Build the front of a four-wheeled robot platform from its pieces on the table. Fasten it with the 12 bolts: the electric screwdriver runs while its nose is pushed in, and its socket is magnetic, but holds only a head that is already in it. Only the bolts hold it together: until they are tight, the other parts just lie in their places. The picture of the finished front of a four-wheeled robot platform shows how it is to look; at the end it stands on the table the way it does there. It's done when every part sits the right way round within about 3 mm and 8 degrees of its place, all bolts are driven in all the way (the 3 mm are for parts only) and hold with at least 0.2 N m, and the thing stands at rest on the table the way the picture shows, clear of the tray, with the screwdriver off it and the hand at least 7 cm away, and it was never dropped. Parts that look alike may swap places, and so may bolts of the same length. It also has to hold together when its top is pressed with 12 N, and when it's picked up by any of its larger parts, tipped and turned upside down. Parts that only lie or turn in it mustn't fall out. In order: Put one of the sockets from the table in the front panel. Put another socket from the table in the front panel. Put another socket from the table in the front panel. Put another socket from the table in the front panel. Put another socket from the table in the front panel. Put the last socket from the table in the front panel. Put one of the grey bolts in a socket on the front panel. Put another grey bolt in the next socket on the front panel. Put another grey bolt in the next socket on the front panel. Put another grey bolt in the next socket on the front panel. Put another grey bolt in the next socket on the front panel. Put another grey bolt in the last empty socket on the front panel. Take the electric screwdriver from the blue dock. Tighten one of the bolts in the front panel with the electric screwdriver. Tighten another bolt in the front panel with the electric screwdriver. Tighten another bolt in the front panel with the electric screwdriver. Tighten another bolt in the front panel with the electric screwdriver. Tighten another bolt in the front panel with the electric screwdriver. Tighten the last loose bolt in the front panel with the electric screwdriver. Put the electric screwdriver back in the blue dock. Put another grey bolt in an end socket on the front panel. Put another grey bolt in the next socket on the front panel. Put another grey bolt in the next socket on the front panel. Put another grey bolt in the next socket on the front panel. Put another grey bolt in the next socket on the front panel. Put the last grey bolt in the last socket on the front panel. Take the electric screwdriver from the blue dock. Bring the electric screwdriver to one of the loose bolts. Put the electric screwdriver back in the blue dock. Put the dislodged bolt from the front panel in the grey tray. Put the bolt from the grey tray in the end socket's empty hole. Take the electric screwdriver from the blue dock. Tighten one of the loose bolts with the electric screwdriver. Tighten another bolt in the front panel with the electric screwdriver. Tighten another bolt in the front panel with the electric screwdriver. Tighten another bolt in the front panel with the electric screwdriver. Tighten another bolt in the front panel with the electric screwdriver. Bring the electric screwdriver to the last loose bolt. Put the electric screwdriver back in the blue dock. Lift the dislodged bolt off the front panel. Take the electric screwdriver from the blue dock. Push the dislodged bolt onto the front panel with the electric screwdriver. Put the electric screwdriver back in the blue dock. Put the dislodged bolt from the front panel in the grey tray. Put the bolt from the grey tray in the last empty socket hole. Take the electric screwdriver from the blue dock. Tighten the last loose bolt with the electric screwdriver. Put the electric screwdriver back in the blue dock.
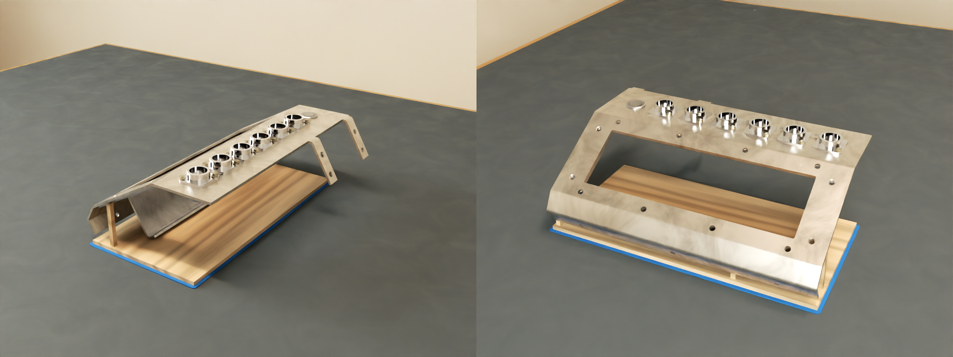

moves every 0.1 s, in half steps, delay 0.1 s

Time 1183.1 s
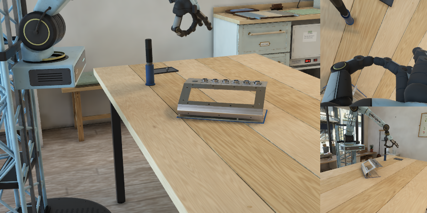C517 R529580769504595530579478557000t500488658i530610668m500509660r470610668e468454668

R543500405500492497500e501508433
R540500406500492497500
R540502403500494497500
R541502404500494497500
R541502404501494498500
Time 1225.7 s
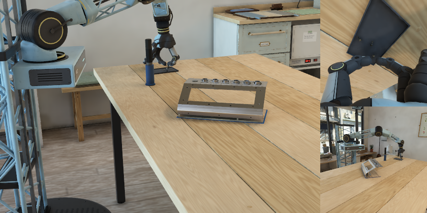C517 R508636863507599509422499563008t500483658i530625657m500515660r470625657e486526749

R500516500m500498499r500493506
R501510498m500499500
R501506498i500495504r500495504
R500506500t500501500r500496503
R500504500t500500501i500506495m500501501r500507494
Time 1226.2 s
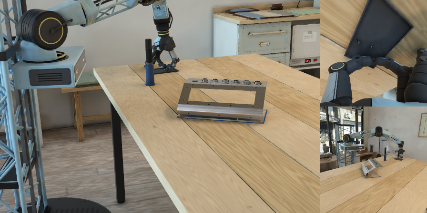C517 R508639863507599509422499563005t500484657i530617663m500513659r470617663e486528750

R498502499i500506495
R500500497500502500500i500506495
Ri500504496
R500500500i500502498
hold
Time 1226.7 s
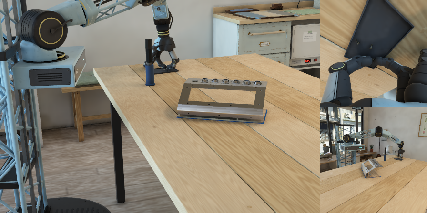C517 R508640863507599509423499564006t500484658i530624658m500513660r470624657e486528750

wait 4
Rt500504500m500497501
Rt500505500m500496501
Rt500505500m500495500
Rt500505500m500495500
Rt500500499i500499501m500498498r500499501
Ri500495504r500495504
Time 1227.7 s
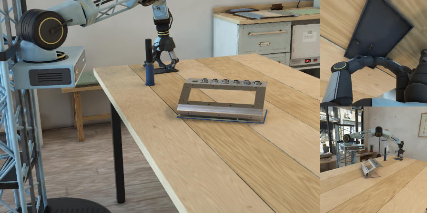C517 R507639863507599509423499564000t500488659i530624657m500510661r470624657e486528750

Ri500494505m500498498r500494505
Ri500494505r500494505
Ri500495504r500495504
Rt500501499i500496504r500496503
Ri500496503r500497503
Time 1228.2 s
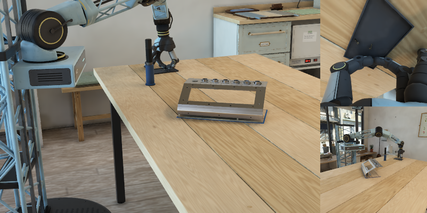C517 R507640863507599509423499564000t500487658i530618662m500510660r470618663e486528750

Rr500498502
Ri500499500
Ri500497502r500501499
Rr500501499
hold
Rr500499500
Rr500498501
hold
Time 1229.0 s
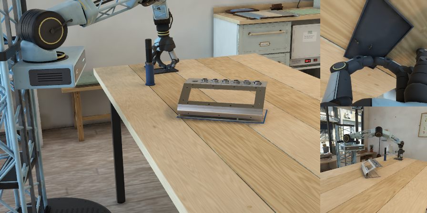C517 R507640863506599510423499564000t500487658i530617663m500510660r470614665e486528750

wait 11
R501496498500502500500
R501488498497504503500
R503482497493516512500
R507480495486534523500
R516486493483546533500
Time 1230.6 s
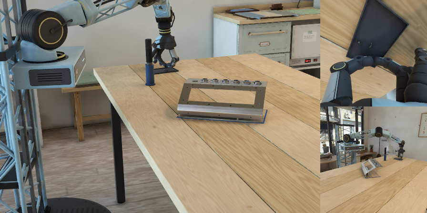C517 R508637862501600506429497571000t500487657i530614665m500510660r470614665e486529751

R522492490485550537500
R523502485489544535500m500499500
R521506484493534528500m500498499
R517510489496522517500t500501500
R512512495
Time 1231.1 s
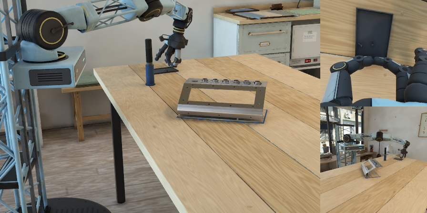C517 R513636859473596500463490592000t500487657i530614665m500509659r470614665e484544756

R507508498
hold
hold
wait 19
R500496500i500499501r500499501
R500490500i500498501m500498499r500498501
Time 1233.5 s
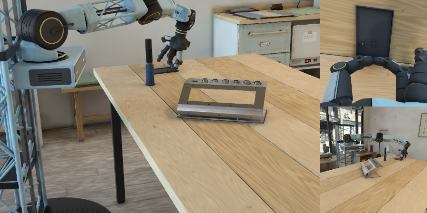C517 R514638859472596500465490593000t500488657i530614665m500509659r470614665e484548756

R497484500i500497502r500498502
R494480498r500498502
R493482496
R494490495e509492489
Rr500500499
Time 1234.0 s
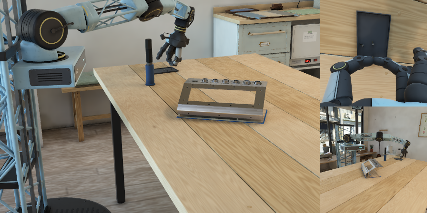C517 R512634858472596500465490593000t500488657i530611667m500508659r470612667e485544755

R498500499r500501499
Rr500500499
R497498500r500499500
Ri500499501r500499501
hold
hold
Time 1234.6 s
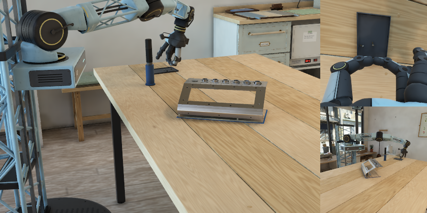C517 R512634858472596500465490593000t500488657i530611668m500508659r470611667e486544754

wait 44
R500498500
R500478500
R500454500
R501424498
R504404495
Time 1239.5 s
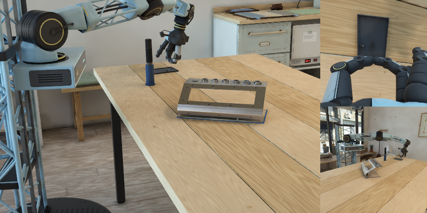C517 R512629858472596500465490593000t500488657i530610668m500508659r470611668e485542754

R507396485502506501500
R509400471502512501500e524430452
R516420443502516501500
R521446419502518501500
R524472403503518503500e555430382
